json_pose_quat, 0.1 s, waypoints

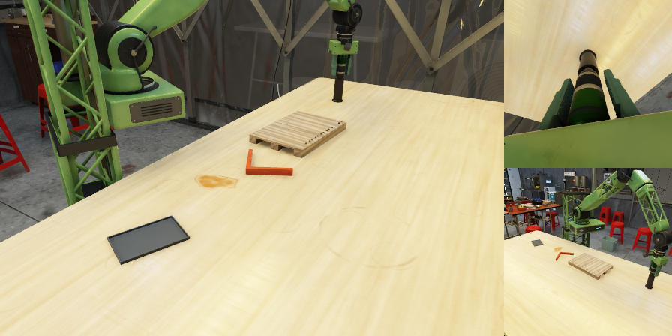R 973 66 118, -1 0 -100, -95 30 1, 52. Base. Camera -208 -1150 506, 46 76 -45, 86 -52 0
{"arm": {"position": [0.973, 0.066, 0.118], "rotation": [0.002, 0.590, -0.807, -0.004], "gripper": 0.052}, "base": [0.000, 0.000, 0.000]}

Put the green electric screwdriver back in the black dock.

{"arm": {"position": [0.972, 0.066, 0.119], "rotation": [0.003, 0.593, -0.805, -0.002], "gripper": 0.060}}
